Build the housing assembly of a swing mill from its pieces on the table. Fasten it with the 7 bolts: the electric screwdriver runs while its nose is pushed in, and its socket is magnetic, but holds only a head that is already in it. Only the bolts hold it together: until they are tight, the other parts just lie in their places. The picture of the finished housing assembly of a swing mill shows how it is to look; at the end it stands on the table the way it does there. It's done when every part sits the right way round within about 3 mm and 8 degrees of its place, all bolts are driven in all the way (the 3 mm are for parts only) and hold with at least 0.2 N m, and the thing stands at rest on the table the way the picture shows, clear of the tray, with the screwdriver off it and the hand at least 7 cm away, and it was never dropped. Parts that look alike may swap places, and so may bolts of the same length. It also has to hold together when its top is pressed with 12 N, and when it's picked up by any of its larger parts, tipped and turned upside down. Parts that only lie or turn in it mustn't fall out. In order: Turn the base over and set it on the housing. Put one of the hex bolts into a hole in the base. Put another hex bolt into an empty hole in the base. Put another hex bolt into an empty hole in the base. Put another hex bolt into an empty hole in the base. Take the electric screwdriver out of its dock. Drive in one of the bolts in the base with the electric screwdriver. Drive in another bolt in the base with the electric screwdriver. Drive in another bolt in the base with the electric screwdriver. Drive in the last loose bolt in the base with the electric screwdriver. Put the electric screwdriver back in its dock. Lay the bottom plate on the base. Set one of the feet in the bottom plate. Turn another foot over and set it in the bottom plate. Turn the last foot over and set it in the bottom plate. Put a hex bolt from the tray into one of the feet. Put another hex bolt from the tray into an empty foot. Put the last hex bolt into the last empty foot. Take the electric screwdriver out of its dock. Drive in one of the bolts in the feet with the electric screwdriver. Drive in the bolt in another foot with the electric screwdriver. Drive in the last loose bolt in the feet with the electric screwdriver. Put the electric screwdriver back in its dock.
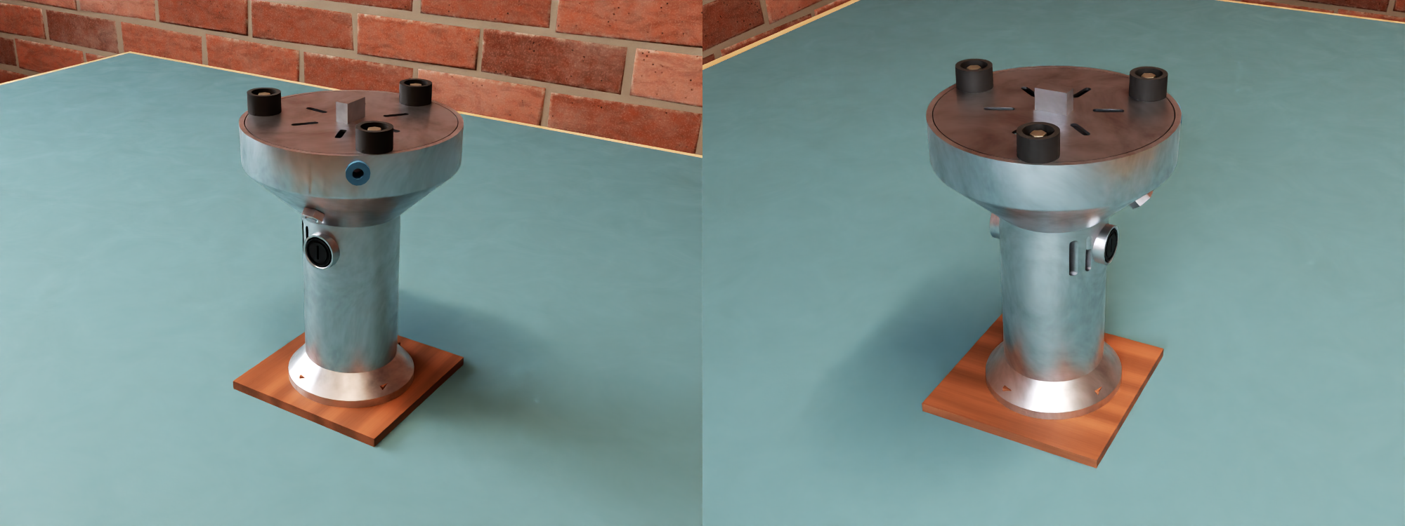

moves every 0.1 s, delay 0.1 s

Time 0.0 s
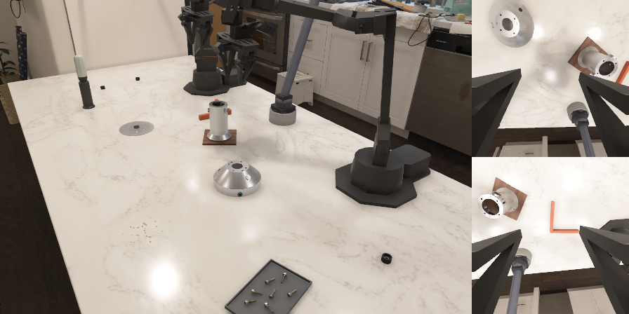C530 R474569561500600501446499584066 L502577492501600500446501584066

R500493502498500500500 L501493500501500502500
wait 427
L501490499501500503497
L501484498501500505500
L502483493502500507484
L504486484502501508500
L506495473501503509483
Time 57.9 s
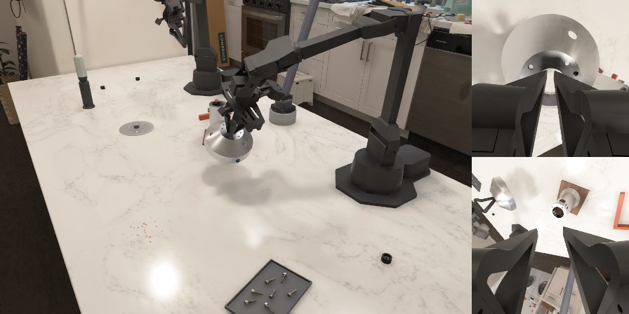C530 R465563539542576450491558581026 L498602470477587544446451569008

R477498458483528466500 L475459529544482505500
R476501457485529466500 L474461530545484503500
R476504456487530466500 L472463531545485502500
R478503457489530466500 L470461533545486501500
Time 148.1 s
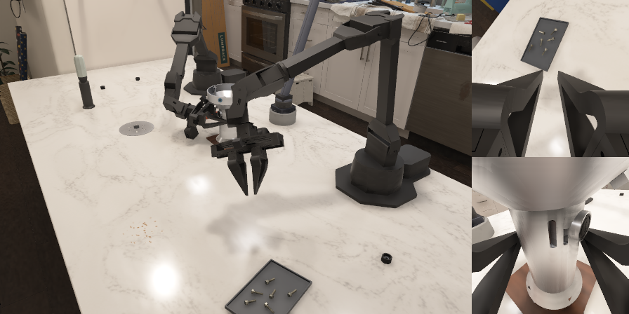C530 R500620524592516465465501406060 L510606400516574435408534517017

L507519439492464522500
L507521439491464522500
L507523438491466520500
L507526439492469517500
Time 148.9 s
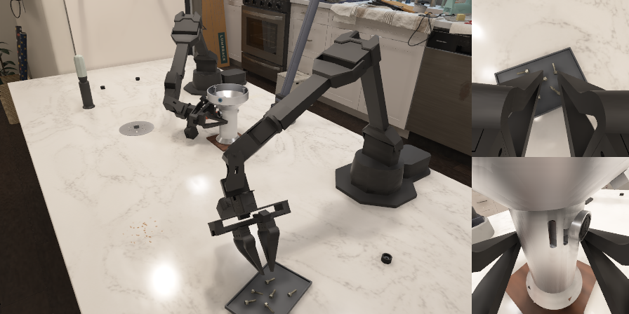C530 R500620524592516465465501406060 L516625365534574442414500450017

L499511484
L498502490499499501500
L497497493
hold
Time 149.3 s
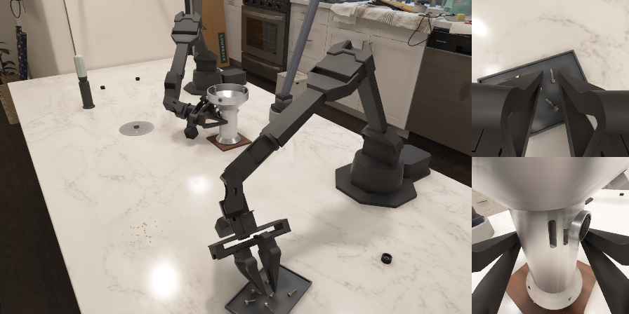C530 R500620524592516465465501406060 L516630362535574443415501448017

hold
hold
hold
hold
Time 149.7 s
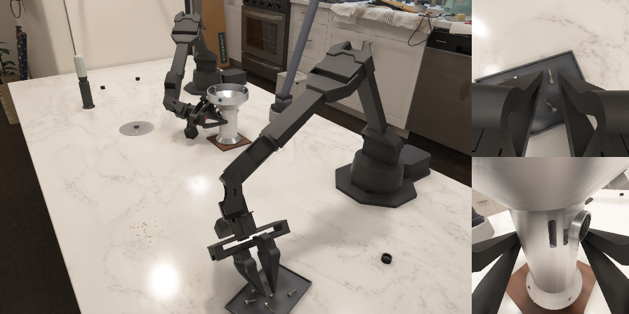C530 R500620524592516465465501406060 L516630362535574443415501448017

hold
hold
hold
hold
hold
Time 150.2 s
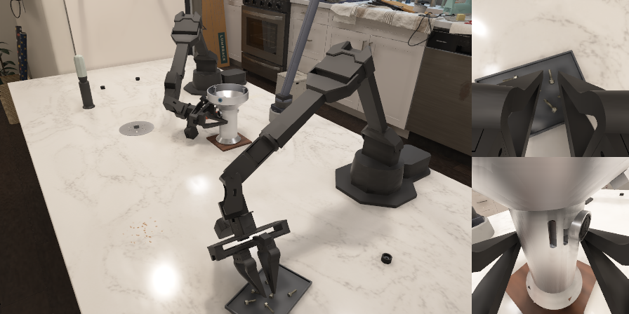C530 R500620524592516465465501406060 L516630362535574443415501448017

hold
hold
hold
hold
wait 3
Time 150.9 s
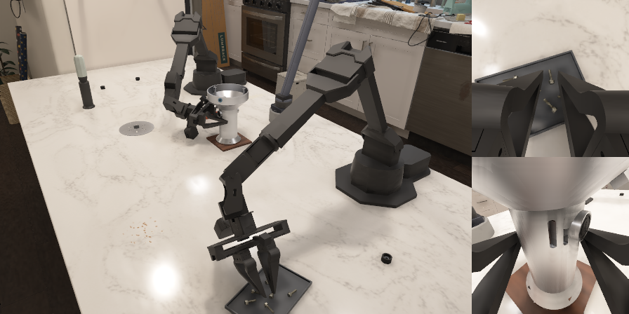C530 R500620524592516465465501406060 L516630362535574443415501448017

hold
hold
hold
hold
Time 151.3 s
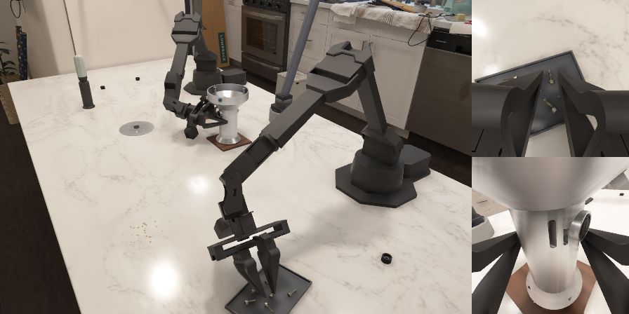C530 R500620524592516465465501406060 L516630362535574443415501448017

hold
hold
hold
hold
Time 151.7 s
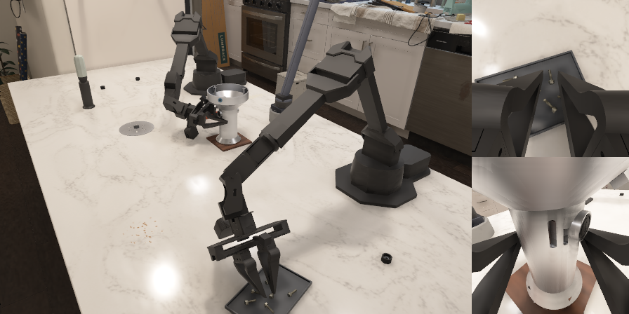C530 R500620524592516465465501406060 L516630362535574443415501448017

hold
hold
hold
hold
hold
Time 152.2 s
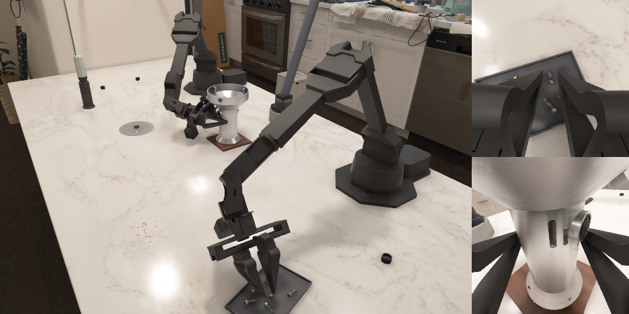C530 R500620524592516465465501406060 L516630362535574443415501448017

hold
hold
hold
hold
L498494497499500501497
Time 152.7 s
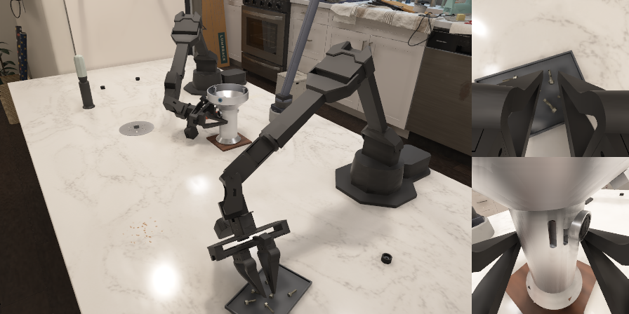C530 R500620524592516465465501406060 L516630362535574443415501448017

L498496496
L497499495499499501496
L497503494
R501505502 L497506493
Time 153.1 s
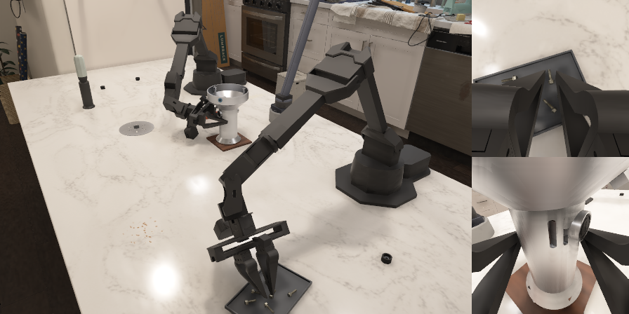C530 R500620524592516465465501406060 L516631361536574443415501448012

L498506493
L497504493
L497501494
L497499495
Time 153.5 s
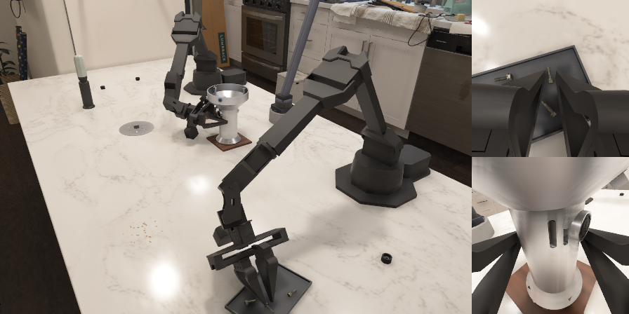C530 R500620524592516465465501406060 L516634361536575444415501447012

hold
hold
hold
hold
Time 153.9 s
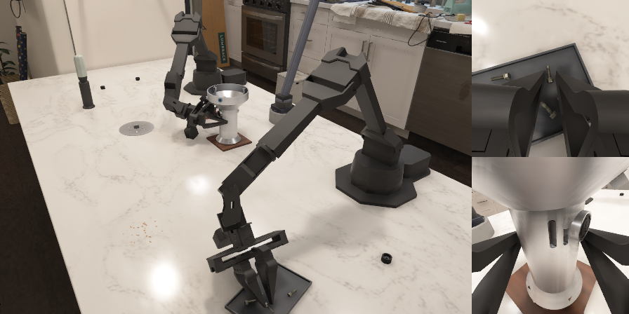C530 R500620524592516465465501406060 L516635361536574444415501447012

hold
hold
hold
hold
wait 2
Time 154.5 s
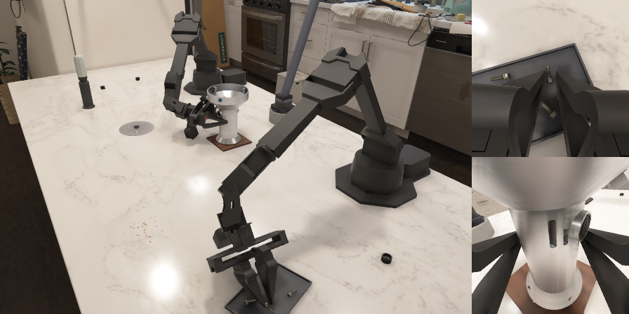C530 R500620524592516465465501406060 L516635361536574444415501447012

hold
hold
hold
hold
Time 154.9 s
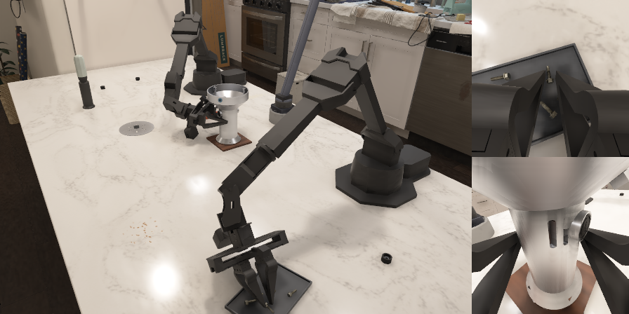C530 R500620524592516465465501406060 L516635361536574444415501447012

hold
hold
hold
hold
hold
